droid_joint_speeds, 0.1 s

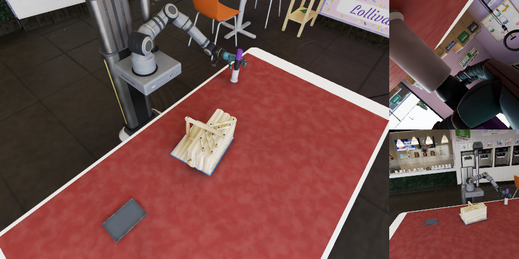R joints -105 73 -48 92 -80 42 69, 437 392 117, 87 -50 -4, 50 87 -1, 80, tips 12 -7 104, 17 86 105, 3 85 105. Torso joints 516. Base. Camera 996 -620 946, -40 46 -79, 74 67 1

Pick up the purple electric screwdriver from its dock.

[0.10, 0.07, -0.10, 0.03, -0.16, -0.14, 0.19, 0.01, 0.000, 0.000, 0.000, 0.000, 0.000, 0.000, 0.000, 0.000, 0.000, 0.000, 0.000, 0.000, 0.00]
